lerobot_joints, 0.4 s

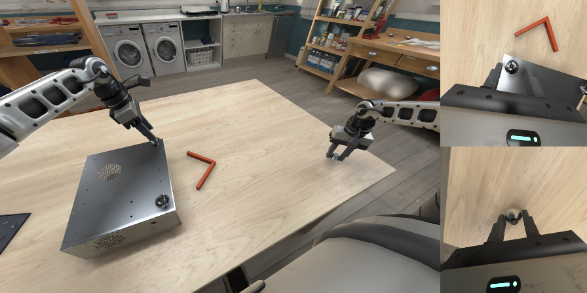R joints 80 91 -108 74 -81 64 -152, 297 -622 35, 0 1 -100, 74 67 1, 35. L joints 83 8 -77 50 -89 83 -49, 574 6 169, -1 -32 -95, -100 -1 1, 47. Torso joints 385. Base. Head -25 45. Camera 114 -34 501, 64 -30 -71, -42 -91 0
{"right_j1.pos": 79.8, "right_j2.pos": 91.5, "right_j3.pos": -107.9, "right_j4.pos": 74.2, "right_j5.pos": -80.6, "right_j6.pos": 63.6, "right_j7.pos": -151.7, "right_grip.pos": 32, "left_j1.pos": 83.2, "left_j2.pos": 8.2, "left_j3.pos": -77.4, "left_j4.pos": 50.4, "left_j5.pos": -88.5, "left_j6.pos": 82.6, "left_j7.pos": -48.7, "left_grip.pos": 43, "t1.pos": 385.3, "forward.pos": 0.0, "left.pos": 0.0, "turn_left.pos": 0.0, "pan.pos": -25.0, "tilt.pos": 45.0}

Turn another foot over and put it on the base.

{"right_j1.pos": 85.3, "right_j2.pos": 93.4, "right_j3.pos": -97.9, "right_j4.pos": 79.5, "right_j5.pos": -78.3, "right_j6.pos": 82.7, "right_j7.pos": -148.4, "right_grip.pos": 31, "left_j1.pos": 84.5, "left_j2.pos": 15.3, "left_j3.pos": -74.4, "left_j4.pos": 60.9, "left_j5.pos": -85.3, "left_j6.pos": 84.9, "left_j7.pos": -39.9, "left_grip.pos": 43, "t1.pos": 385.3, "forward.pos": -0.1, "left.pos": 0.0, "turn_left.pos": 0.0, "pan.pos": -25.0, "tilt.pos": 45.0}
